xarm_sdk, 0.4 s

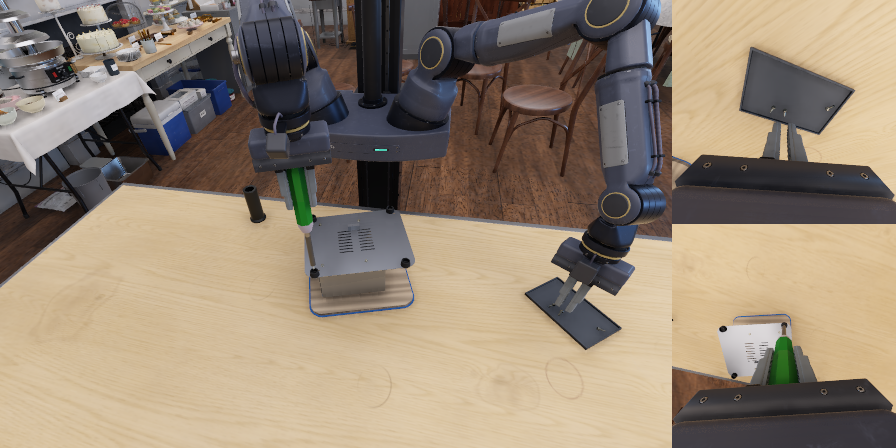R 590 0 319, 0 0 -100, 36 -93 0, 27. L 497 485 47, 22 -16 -96, 57 82 0, 9. Camera 1000 199 657, -71 -25 -66, -26 96 -8
right.set_servo_cartesian([590.3, -0.1, 318.9, 179.8, -0.2, 21.0])
right.set_gripper_position(208)
left.set_servo_cartesian([497.1, 485.5, 46.6, -179.7, 15.6, 145.3])
left.set_gripper_position(68)

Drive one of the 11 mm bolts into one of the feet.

right.set_servo_cartesian([590.5, 0.0, 318.1, 179.8, -0.2, 21.0])
right.set_gripper_position(0)
left.set_servo_cartesian([497.0, 485.4, 43.9, -179.6, 15.5, 145.5])
left.set_gripper_position(77)
